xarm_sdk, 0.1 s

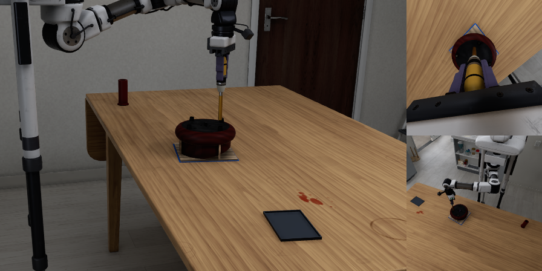R 683 -252 1019, 1 0 -100, -62 -78 0, 29. Base. Camera 74 -1848 1347, 31 90 -29, 95 -32 3
arm.set_servo_cartesian([682.8, -251.8, 1018.9, -179.7, -0.3, -38.3])
arm.set_gripper_position(225)
base.move(0.0, 0.0, 0.0)

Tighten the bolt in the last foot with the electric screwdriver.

arm.set_servo_cartesian([693.1, -216.3, 1021.9, -179.8, -0.3, -38.3])
arm.set_gripper_position(128)
base.move(0.1, 0.0, 0.0)
